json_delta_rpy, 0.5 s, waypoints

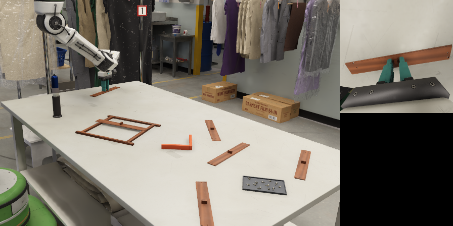R 793 316 18, -1 0 -100, -91 -41 1, 20. Base. Camera -372 -1766 644, 61 73 -32, 77 -63 3

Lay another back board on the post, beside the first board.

{"arm": {"position": {"x": 0.2, "y": 0.0, "z": -0.4}, "rotation": {"roll": 0.5, "pitch": -0.1, "yaw": 0.0}, "grip": 0.15}, "base": {"forward": 0.2, "left": 0.2, "turn_left": 0.0}}
